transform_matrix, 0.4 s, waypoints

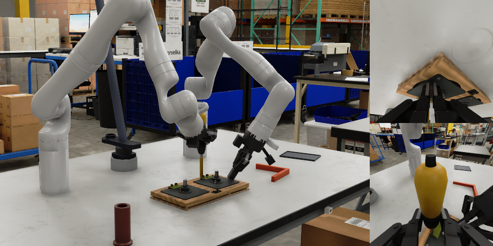R 361 35 925, -43 76 -48, 87 50 0, 30. L 441 110 813, -35 -35 -87, 70 -71 1, 4. Camera 1469 -1156 1275, -69 70 -18, 71 71 1
right matrix: -0.242 0.868 -0.434 0.361 0.414 0.497 0.763 0.035 0.878 0.005 -0.479 0.925; gripper: 0.030
left matrix: 0.618 0.704 -0.350 0.441 0.608 -0.710 -0.355 0.110 -0.498 0.006 -0.867 0.813; gripper: 0.004

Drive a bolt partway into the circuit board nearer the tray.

right matrix: -0.238 0.868 -0.436 0.361 0.418 0.497 0.760 0.035 0.877 -0.001 -0.481 0.923; gripper: 0.000
left matrix: 0.617 0.705 -0.351 0.440 0.612 -0.710 -0.349 0.111 -0.495 0.000 -0.869 0.806; gripper: 0.006
